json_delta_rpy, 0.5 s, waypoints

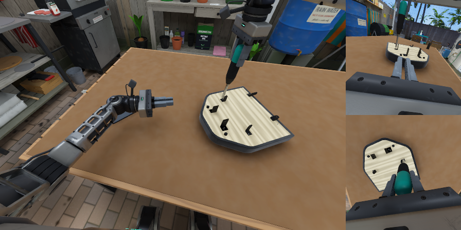R 582 -189 252, 0 1 -100, 97 24 0, 35. L 501 43 113, 17 -98 0, -98 -17 0, 9. Base. Head 4 50. Camera 117 5 487, 64 4 -77, 7 -100 0

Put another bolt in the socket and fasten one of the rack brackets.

{"right": {"position": {"x": -0.6, "y": -0.1, "z": -7.4}, "rotation": {"roll": -0.1, "pitch": 0.0, "yaw": 0.2}, "grip": 0.22}, "left": {"position": {"x": -0.2, "y": 0.1, "z": 0.1}, "rotation": {"roll": 0.2, "pitch": -0.1, "yaw": 0.0}, "grip": 0.09}, "base": {"forward": 0.0, "left": 0.1, "turn_left": 0.0}, "head": {"pan": -0.1, "tilt": 0.0}}
